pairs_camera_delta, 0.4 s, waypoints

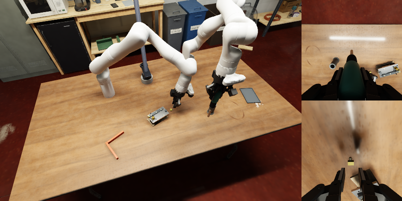R 164 20 1083, -15 65 74, 4 76 -65, 27. L 321 -26 776, 6 66 75, -96 23 -13, 35. Camera 923, -5 -65 -76

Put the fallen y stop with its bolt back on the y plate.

R: position x=-4 y=+31 z=+39 rotation rx=+0.2 ry=-0.7 rz=+0.0 | L: position x=+0 y=-1 z=-1 grip=-10
